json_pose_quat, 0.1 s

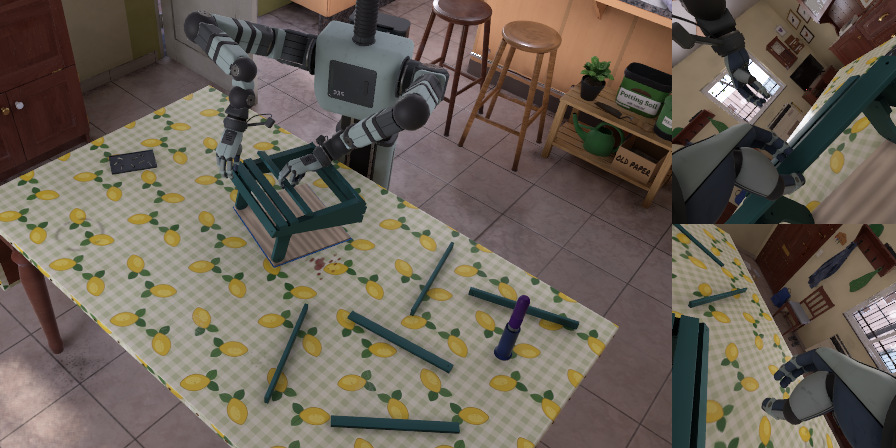R 504 -201 278, -1 0 -100, 100 0 -1, 24, tips 13 21 105, 19 58 105, 5 58 105, -8 33 55. L 393 -83 189, 28 -32 -90, -71 57 -42, 21, tips 12 -23 105, 19 -56 105, 5 -56 105, -8 -36 47. Base. Camera 1766 503 1449, -69 -22 -69, -36 93 7
{"right": {"position": [0.504, -0.201, 0.278], "rotation": [0.005, -0.706, -0.708, 0.003], "gripper": 0.024, "thumb": [0.013, 0.021, 0.105], "index": [0.019, 0.058, 0.105], "middle": [0.005, 0.058, 0.105], "ring": [-0.008, 0.033, 0.055]}, "left": {"position": [0.393, -0.083, 0.189], "rotation": [0.062, -0.414, 0.884, -0.209], "gripper": 0.021, "thumb": [0.012, -0.023, 0.105], "index": [0.019, -0.056, 0.105], "middle": [0.005, -0.056, 0.105], "ring": [-0.008, -0.036, 0.047]}, "base": [0.000, 0.000, 0.000]}

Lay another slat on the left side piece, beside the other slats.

{"right": {"middle": [0.005, 0.059, 0.105]}, "left": {"position": [0.393, -0.085, 0.182], "rotation": [0.063, -0.414, 0.884, -0.206], "gripper": 0.006, "thumb": [0.014, -0.040, 0.099], "index": [0.019, -0.048, 0.103], "middle": [0.004, -0.047, 0.102], "ring": [-0.008, -0.035, 0.047]}}
